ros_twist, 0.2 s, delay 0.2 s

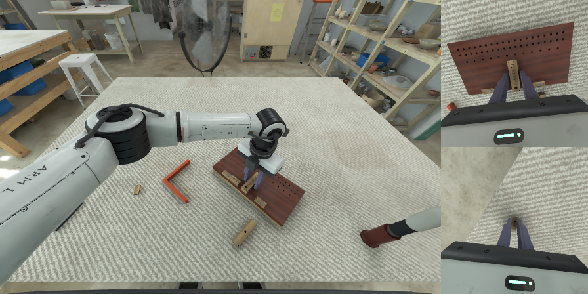R 249 -733 17, 0 0 -100, 88 48 0, 16. L 432 -113 49, 0 0 -100, -70 -71 0, 33. Base. Head 0 48. Camera 149 0 545, 67 0 -74, 0 -100 0

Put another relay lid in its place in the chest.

right_twist: {linear: {x: 0.012, y: 0.020, z: 0.085}, angular: {x: 0.00, y: 0.00, z: 0.00}}
right_gripper: {position: 0.009}
left_twist: {linear: {x: 0.001, y: 0.031, z: 0.092}, angular: {x: 0.00, y: 0.04, z: 0.17}}
left_gripper: {position: 0.033}
cmd_vel: {linear: {x: 0.000, y: 0.000}, angular: {z: 0.00}}
head: {pan: 0.00, tilt: 0.00}
